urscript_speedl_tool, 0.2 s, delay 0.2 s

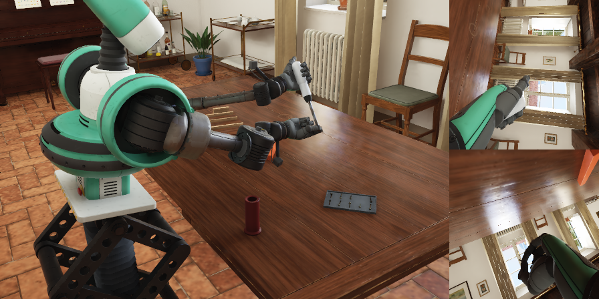R 309 560 1375, 97 -23 -7, 18 49 85, 0, tips 18 41 106, 19 53 108, 7 45 63, -11 43 56, -22 41 51. L 280 356 1478, 85 -53 6, -19 -40 -90, 0, tips 66 -96 78, 21 -40 85, 5 -33 76, -11 -32 71, -28 -41 75. Base. Camera 706, -2 41 91, 100 4 0

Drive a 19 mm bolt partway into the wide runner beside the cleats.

speedl(in_tool([0.001, -0.006, -0.008, -0.01, 0.03, 0.01]), a=5) # right
rq_move(255) # right
set_thumb([0.000, 0.000, 0.000]) # right
set_index([0.000, 0.000, 0.000]) # right
set_middle([0.000, 0.000, 0.000]) # right
set_ring([0.000, 0.000, 0.000]) # right
set_little([0.000, 0.000, 0.000]) # right
speedl(in_tool([0.000, 0.000, 0.000, 0.00, 0.00, 0.00]), a=5) # left
rq_move(255) # left
set_thumb([0.000, 0.000, 0.000]) # left
set_index([0.000, 0.000, 0.000]) # left
set_middle([0.000, 0.000, 0.000]) # left
set_ring([0.000, 0.000, 0.000]) # left
set_little([0.000, 0.000, 0.000]) # left
set_base([0.000, 0.000, 0.00])
